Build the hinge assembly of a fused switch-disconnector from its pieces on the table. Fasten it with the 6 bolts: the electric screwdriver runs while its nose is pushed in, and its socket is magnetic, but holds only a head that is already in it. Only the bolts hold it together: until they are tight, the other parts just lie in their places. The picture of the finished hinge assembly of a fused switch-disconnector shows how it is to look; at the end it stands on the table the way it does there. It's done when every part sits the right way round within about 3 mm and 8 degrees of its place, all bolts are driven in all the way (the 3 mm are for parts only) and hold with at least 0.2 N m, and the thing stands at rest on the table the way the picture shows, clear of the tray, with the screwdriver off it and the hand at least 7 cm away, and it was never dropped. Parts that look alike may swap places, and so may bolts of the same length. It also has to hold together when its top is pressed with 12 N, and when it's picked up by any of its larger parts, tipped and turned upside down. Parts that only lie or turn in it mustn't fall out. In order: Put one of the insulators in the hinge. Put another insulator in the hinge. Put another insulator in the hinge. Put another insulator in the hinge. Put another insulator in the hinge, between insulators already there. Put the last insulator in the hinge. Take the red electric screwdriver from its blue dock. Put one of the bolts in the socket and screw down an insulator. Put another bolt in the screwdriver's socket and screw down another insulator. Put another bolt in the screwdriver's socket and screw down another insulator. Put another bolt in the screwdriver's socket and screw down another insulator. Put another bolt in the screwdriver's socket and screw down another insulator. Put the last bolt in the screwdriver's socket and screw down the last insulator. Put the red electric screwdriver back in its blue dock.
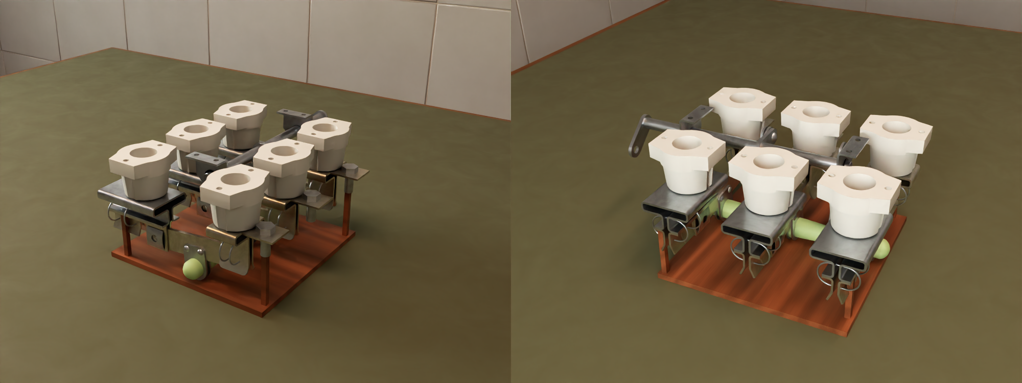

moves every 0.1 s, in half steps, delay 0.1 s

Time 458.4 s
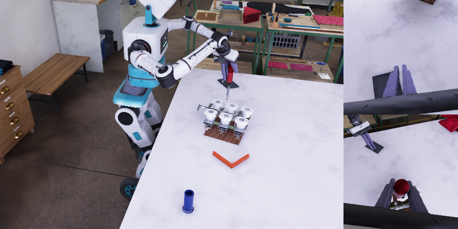C533 R587678621541579546573501432034e497658563 L604748735511590458404499474010e537670806

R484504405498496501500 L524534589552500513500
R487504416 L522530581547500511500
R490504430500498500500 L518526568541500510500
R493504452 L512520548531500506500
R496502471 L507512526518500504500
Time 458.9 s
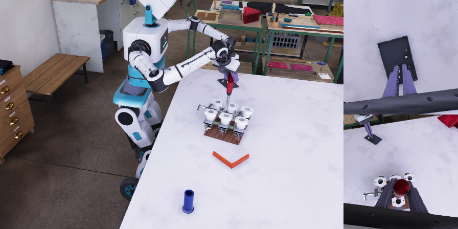C533 R584680601540579547575502434034e490660559 L609755756501600497404500473010e546669796

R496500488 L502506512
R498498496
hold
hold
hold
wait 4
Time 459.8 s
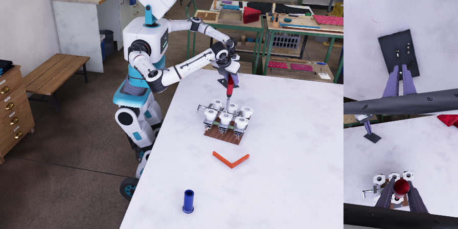C533 R583680599540579547575501434034e489660559 L609756757501600500404501473010e547669794

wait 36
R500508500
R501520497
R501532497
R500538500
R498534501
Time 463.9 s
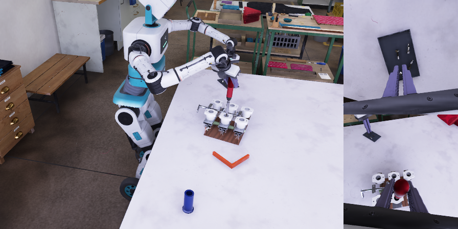C533 R584687599540579547575501434034e488663558 L609756757501600500404500473010e547669794

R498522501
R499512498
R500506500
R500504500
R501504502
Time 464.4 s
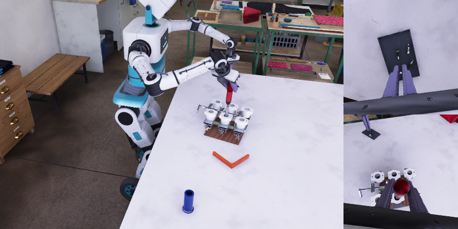C533 R584691599540579547575501434034e487664558 L609756757501600500404500473010e547669794

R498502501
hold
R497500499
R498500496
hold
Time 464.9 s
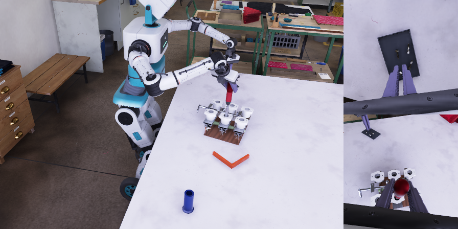C533 R584691599540579547575501434034e486665558 L609756757501600500404501473010e547669794

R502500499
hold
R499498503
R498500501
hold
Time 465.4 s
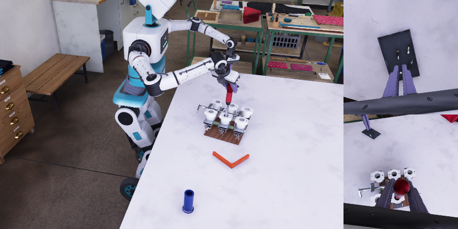C533 R584692599540579547575501434034e486665558 L609756757501600500404501473010e547669794

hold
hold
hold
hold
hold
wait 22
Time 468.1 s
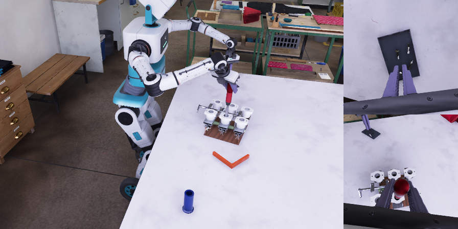C533 R584692599540579547575501434034e486665558 L609756757501600500404501473010e547669794

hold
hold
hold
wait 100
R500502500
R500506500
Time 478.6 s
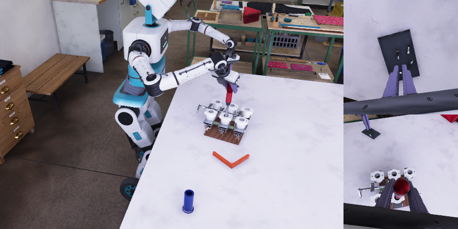C533 R584692599540579547575501434034e486665558 L609756757501600500404501473010e547669794

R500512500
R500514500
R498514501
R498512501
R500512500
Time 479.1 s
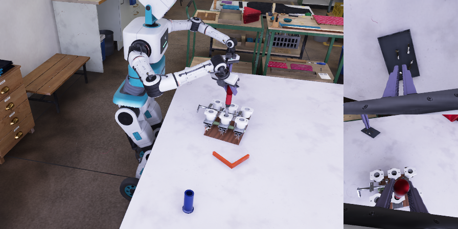C533 R584695599540579547575501434034e485666558 L609756757501600500404501473010e547669794

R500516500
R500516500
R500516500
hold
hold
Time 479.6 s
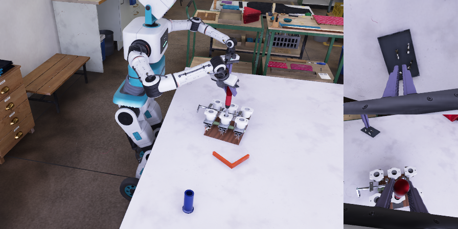C533 R583696599540579547575501434034e485666558 L609756757501600500404501473010e547669794

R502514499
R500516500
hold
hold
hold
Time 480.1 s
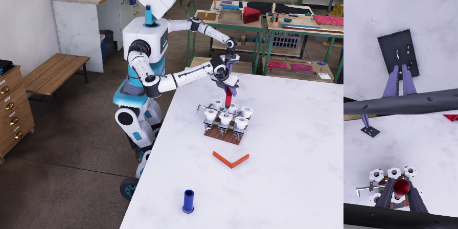C533 R583697599540579547575501434034e485667558 L609756757501600500404501473010e547669794

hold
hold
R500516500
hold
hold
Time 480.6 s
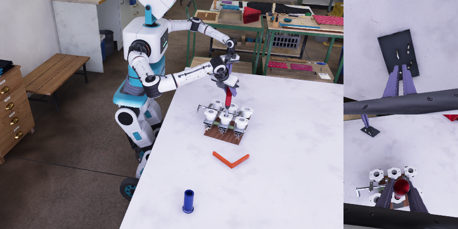C533 R583697599540579547575501434034e485667558 L609755757501600500404501473010e547669794

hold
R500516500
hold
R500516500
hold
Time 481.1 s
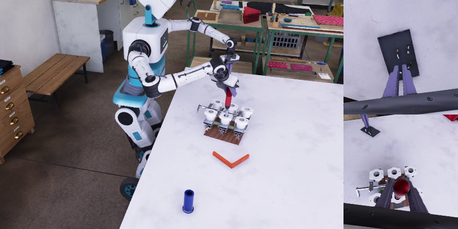C533 R583697599540579547575501434034e485667558 L609755757501600500404501473010e547669794

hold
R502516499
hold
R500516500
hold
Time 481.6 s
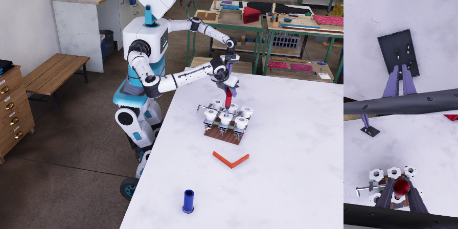C533 R584697599540579547575501434034e485667558 L609755757501600500404501473010e547669794

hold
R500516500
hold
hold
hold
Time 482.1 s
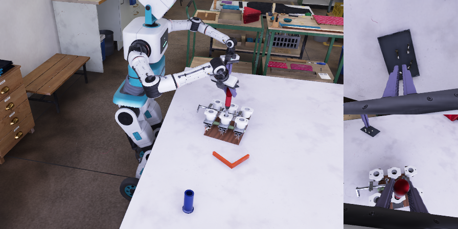C533 R583698599540579547575501434034e485667558 L609755757501600500404501473010e547669794

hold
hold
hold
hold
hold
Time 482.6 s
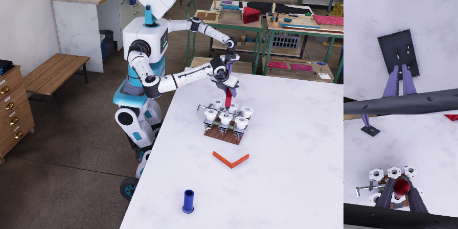C533 R583698599540579547576501435034e485667558 L609756757501600500404501473010e547669794

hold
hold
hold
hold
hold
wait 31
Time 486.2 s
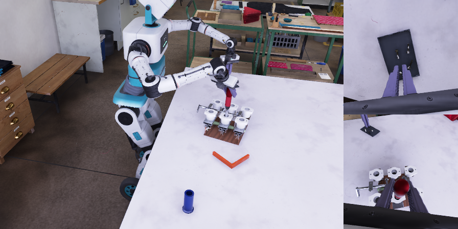C533 R583698599540579547575501434034e485667558 L609755757501600500404501473010e547669794

hold
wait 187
L501500497
R500510500 L503500492
R500504500 L507500483500500500508
R500494500 L510500477500498500500
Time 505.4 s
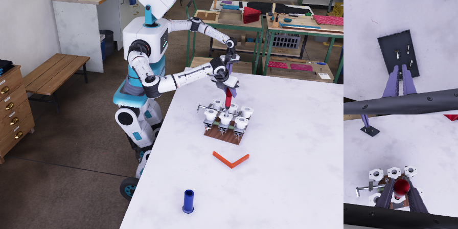C533 R583698599540579547575501434034e485667558 L610755756501600500404501473010e548669793

R500482500 L511500474500496500500
R500462500 L509500475
R500442500 L508500480
R498444501e511476503 L505500488
R500452500 L501500497500498500500e503500496
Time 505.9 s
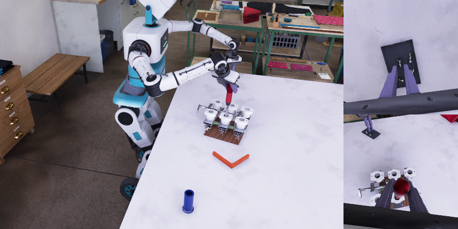C533 R584689599540579547575501434034e487663558 L612755750500600500404500471018e551669788

R500464500e508484503 L500500500
R501478502
R500484500
hold
R500498500
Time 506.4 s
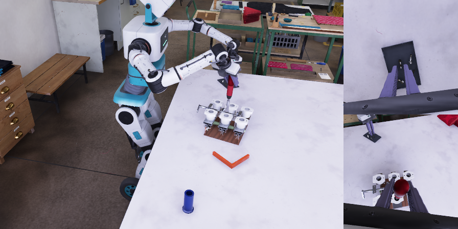C533 R584682599540579547575501434034e489661559 L612755750500600500405500470018e551669788

hold
hold
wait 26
L500506500
L500516500
L500522500
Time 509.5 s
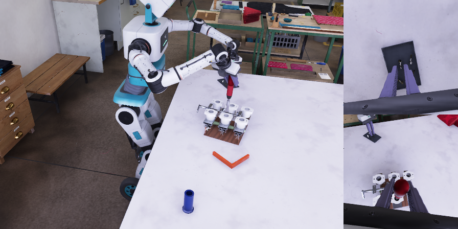C533 R584682599540579547575501434034e489661559 L612757750500600500405500470018e551670788

L500526500
L500524500
L500516500
L500508500
hold
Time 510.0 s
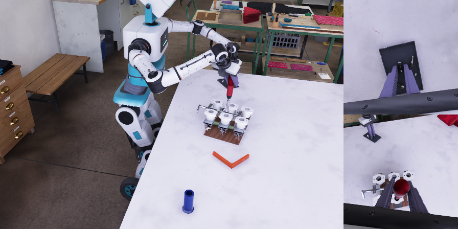C533 R584682599540579547575501434034e489661559 L612762750500600500405500470018e551672787

L500506500500502500500
L500506500500502500482
hold
hold
hold
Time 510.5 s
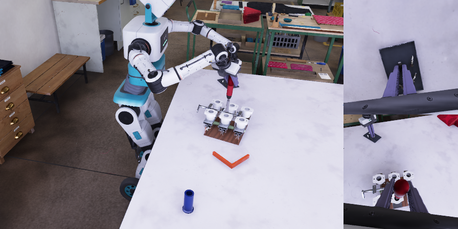C533 R584682599540579547575501434034e489661559 L612762750500600500404500471004e551672787

hold
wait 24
R501498506 L498502501
R504498516 L498496501
R505498536 L499484498
R508496559500502500500 L500468496497500499500
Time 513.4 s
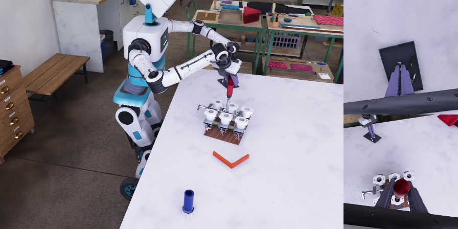C533 R584682603540579547575501434034e490661559 L612760749501600500404500471004e551671787

R512496578 L497458486492500497500
R513496593500502500500 L491458471485500497500
R515498601499504498500 L486464448474500493500
R517498604e547492525 L481472426461502491500
R517498604502502499500 L476478411454502490500e470510541
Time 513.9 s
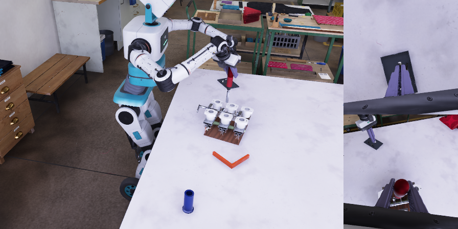C533 R588682628541579545573500432034e501661565 L610750738506598481404500472004e547669795

R517498602500504500500 L473480406451502488500
R515498601500504500500 L475476400448502487500
R514496603 L473478401446504488500
R516498603502502499500 L473478401448504487500
R517498600500504500500 L473476401448502487500
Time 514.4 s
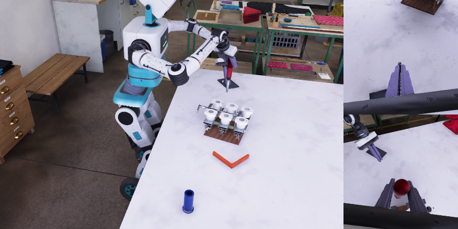C533 R593682656543579544571501430034e516659577 L603745711516577438403499474004e539676803

R514496595500504500500e549480558 L474472403448502487500
R512496587 L473472406447502485500e478556496
R511498571502502499500e533490546 L472472408448502487500
R507496548 L472470413450502486500
R502504526 L473474424455502488500
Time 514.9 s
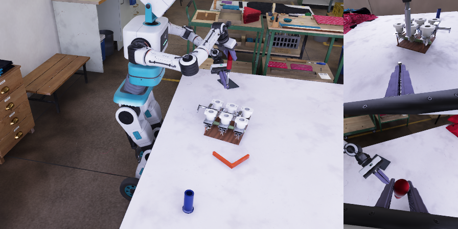C533 R596682678544579543569501428034e527655591 L595737685521537410403500477004e532692800

L482472440463500490500
L487472457474500493500
R499496498 L491476475485500497500
L496480488
L498486496
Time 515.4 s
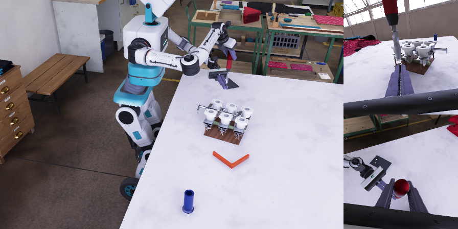C533 R596682679544579543569501428034e528655592 L592730675522516404403500477004e527705795

L498492501
hold
hold
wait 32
L499498498
L501496497497500499500
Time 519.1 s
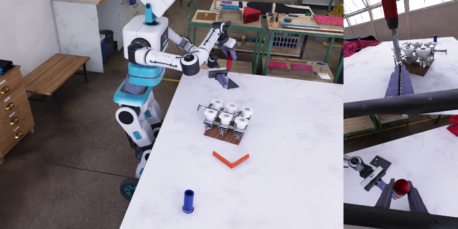C533 R596682679544579543569501428034e528655592 L592729675522517404403500477004e528704795

L503492496
L501492497498500501500
L502492499
L503494501
hold
